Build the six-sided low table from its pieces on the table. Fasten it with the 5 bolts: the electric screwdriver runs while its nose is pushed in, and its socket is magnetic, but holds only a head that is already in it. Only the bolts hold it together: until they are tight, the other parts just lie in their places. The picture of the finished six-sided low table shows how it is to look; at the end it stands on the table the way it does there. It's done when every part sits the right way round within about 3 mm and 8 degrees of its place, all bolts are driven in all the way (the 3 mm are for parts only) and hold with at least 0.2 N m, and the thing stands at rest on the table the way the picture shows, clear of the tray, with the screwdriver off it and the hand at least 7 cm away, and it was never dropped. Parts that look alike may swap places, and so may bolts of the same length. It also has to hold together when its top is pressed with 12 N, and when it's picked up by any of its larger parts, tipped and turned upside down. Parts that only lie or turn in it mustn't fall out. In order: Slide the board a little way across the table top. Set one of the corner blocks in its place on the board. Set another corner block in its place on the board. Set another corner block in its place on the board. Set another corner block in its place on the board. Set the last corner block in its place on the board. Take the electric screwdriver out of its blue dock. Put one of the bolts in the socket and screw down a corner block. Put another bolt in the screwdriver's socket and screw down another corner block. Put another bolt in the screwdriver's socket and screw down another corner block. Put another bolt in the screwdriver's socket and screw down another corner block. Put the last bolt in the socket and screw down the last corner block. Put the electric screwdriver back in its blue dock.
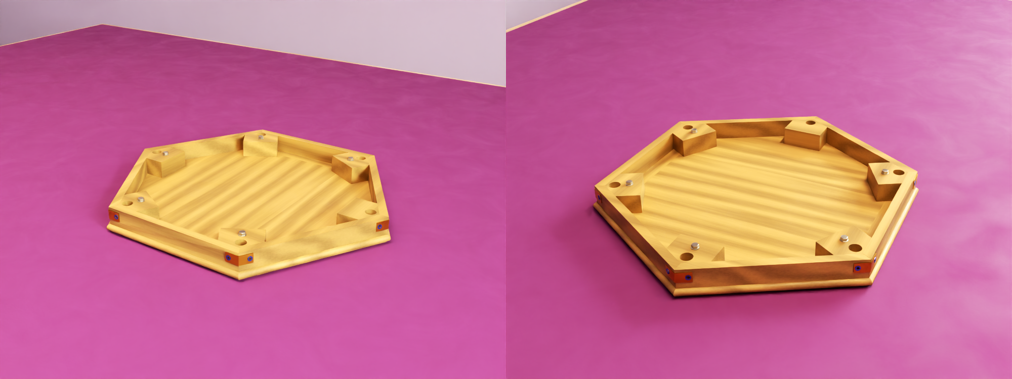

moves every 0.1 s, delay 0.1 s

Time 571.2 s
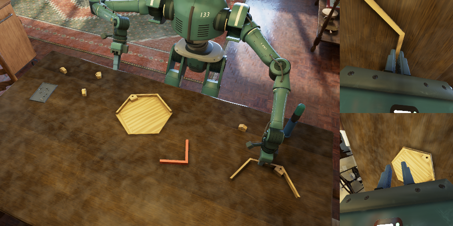C550 R430716500484589457507544589025e403678588 L609778406499600497530503595007e620691474

R503500499498503496500 L500496500
R505500498497506492500 L500490500
R508500496495509488500 L500484500
R511500494494513482500 L497478502500500501500
R514500493493516477503 L493474505501502502500
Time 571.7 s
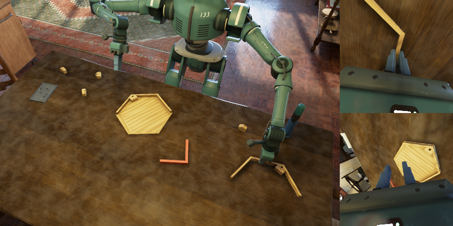C550 R433717499490588454519547586028e403679589 L609774406499600497530503595007e622689474

R515500493493518474500 L487471509503505505500e511483503
R516499492493518473494e501499509 L480469513504507507500
R517499492495518472500 L473469517505509510500
R517499492496518471500 L466469521506511513500
R516501493498517471500 L464472524507512514500
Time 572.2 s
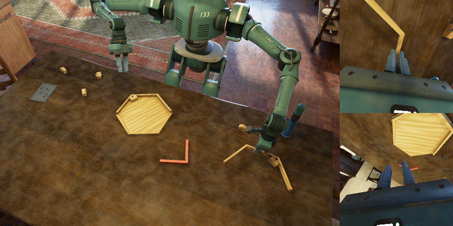C550 R443717495516581443568533566025e403679593 L599758412487599504541502591007e628680476

R516500492499516470500 L462470525506512515500
R516501493501515470500 L461470526506512516500
R516502493502514470500 L461471526505513516500
R515502493503514469500 L460472526504513517500
R515502493505513469500 L459474526504512518500
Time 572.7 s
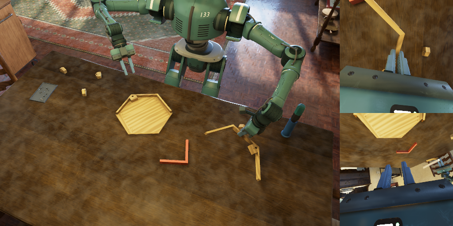C550 R452718492537568437589494545025e404681595 L581744424465592517557507582007e632678479

R515502493506512469500 L459476525504511518500
R516503492507511469500 L459477525503512519500
R516504493509510469500 L458479527502512520500
R516505493510509469500 L457480528502511521500
R516505494511508470500e500508492 L457482528501510521500
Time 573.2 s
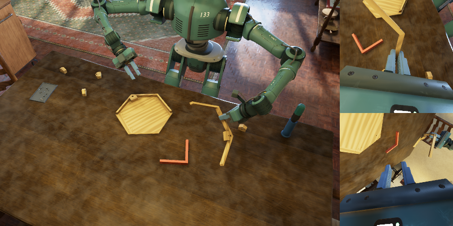C550 R463719488558548434575436519025e404684594 L556731439440573533569526567007e632680479

R515505494512507470500 L456484529500509522500e497508498
R515505494513505470500 L456487529500509523500
R515506494514504469500 L456489528499509523500
R515506494515503469500 L456492528499508524500
R515506494516502470500 L456493528498506524500
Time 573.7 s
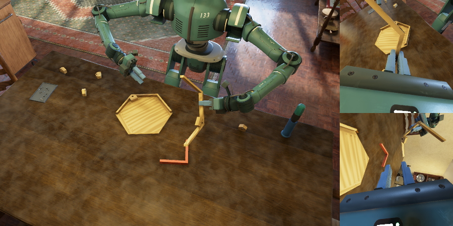C550 R472720485572527436530405493025e405691590 L532724453423545545564554555007e630685478

R515507494516500472500e507527488 L457494528498505524500e486522496
R516507494516499473500e511534489 L456495528498504524500
R516506493514499476500e513535489 L457498527498503524500
R518505491512499481500 L459500527497503523500
R520504489509499487500e513525485 L464501524497502521500
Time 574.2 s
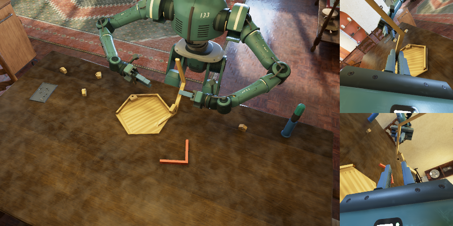C550 R481721481581508441484407466025e409706584 L508722468414512550539579548007e622698476

R521503488505499492500 L470501519498501518500
R519503488502500495500e512520486 L479502513499500513500
R517501489 L487501509499500508500
R513501492500500500500 L494500504
R508500495 L498499502500500501500
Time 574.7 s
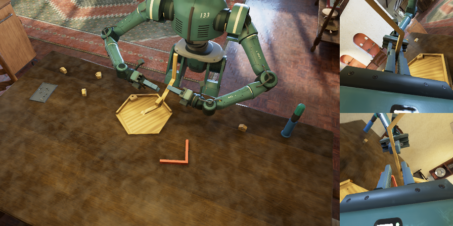C550 R490722475582503443474412459025e415717576 L496722475415492552519587545007e612711478

R504500497
hold
hold
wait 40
R502500499
R505500497501499500495
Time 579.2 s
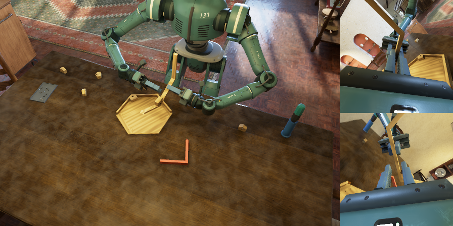C550 R492722474582503443475412460025e415717574 L495722476415492551519587545007e612712478

R508500494
R511500492501499500500
R512500492
R512501492
R510500493
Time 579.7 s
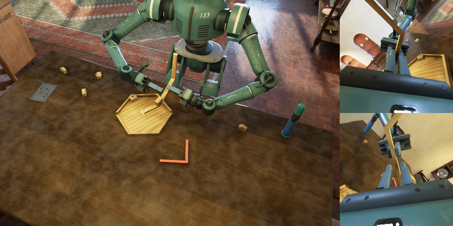C550 R496723472583504444476413458020e417718570 L495722476415492551519587545007e612712478

R508500495
hold
hold
R500500500
R500500500500500500480
